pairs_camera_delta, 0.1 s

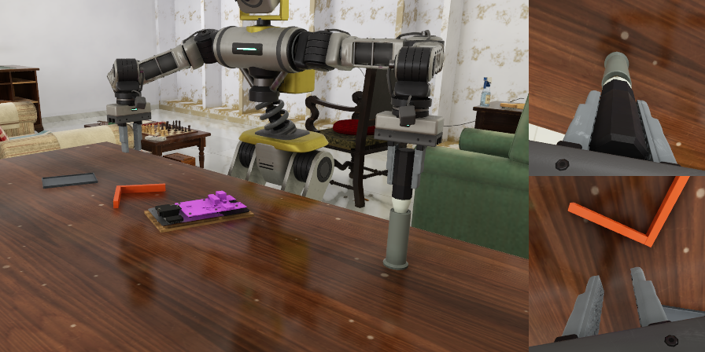R -368 -81 1376, -1 96 28, -65 20 -73, 30. L 259 6 925, -2 96 28, -84 -16 51, 35. Base. Camera 1194, 2 -96 -28

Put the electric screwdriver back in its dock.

R: position x=+0 y=+0 z=+1 | L: position x=+0 y=-1 z=+0 rotation rx=+0.0 ry=+0.0 rz=-0.2 grip=-33 | base forward=+0 left=+0 turn_left=+0.0
